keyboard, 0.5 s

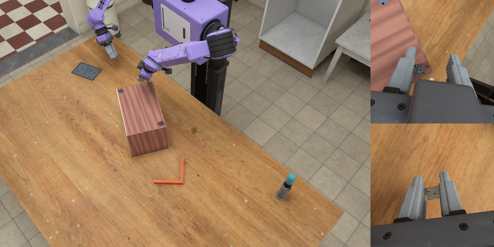R -397 1230 1356, 35 84 -42, -14 -39 -91, 23. L -203 1107 1088, -37 82 43, 31 -32 89, 47. Base. Camera 2122, 0 81 59, 100 0 0

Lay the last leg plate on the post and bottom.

R> d24 r67 s92 k8 e8 l17 x2 L> a24 r10 s20 i37 q31 l14 x3
